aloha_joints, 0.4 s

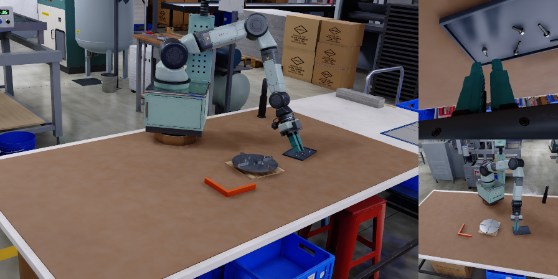R joints -105 64 -22 102 34 -10 15, 95 537 39, 36 44 -82, -77 64 0, 12. Camera 1976 261 739, -94 -5 -35, -8 99 7
[-1.839, 1.125, -0.388, 1.774, 0.591, -0.175, 0.256, 0.13]

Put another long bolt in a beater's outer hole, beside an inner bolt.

[-1.839, 1.130, -0.387, 1.771, 0.592, -0.176, 0.257, 0.13]
